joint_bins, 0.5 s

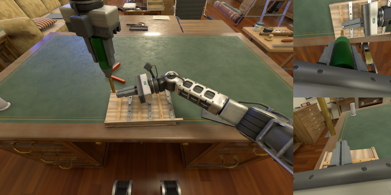R joints 48 19 -65 76 -50 51 -85, 436 105 104, -17 97 -17, 99 17 0, 2. L joints 110 34 -91 100 -71 98 49, 420 119 270, 0 0 -100, -31 -95 0, 38. Torso joints 352. Base. Head 0 50. Camera 117 0 461, 64 0 -77, 0 -100 0

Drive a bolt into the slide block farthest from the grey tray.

128 128 128 128 128 128 128 0 126 125 127 124 125 126 126 0 128 128 128 128 128 128
